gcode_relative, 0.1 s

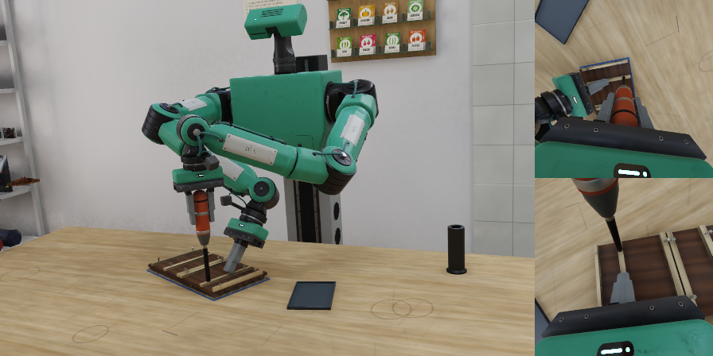R 629 64 40, 56 -26 -79, -41 -91 1, 0. L 689 37 185, 0 0 -100, 70 -71 0, 34. Base. Camera 1798 759 528, -88 -43 -19, -42 90 -8

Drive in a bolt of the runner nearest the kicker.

T2 G91 G1 X0.0 Y0.0 Z0.0 A0.0 B0.0 C0.0 S0.2
